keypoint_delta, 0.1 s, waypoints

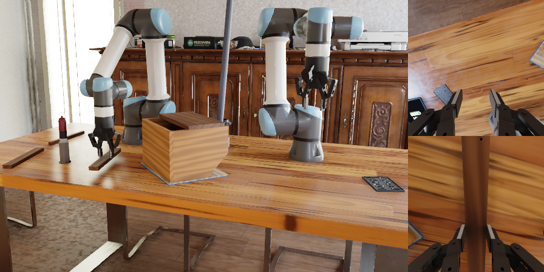R -395 433 1626, 0 100 0, -99 0 11, 36. L 360 189 1345, 0 100 0, -82 0 57, 49. Camera 491, 0 22 98, 100 0 0

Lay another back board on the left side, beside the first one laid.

R500480499492499501508499499 L499500500497500503504500498
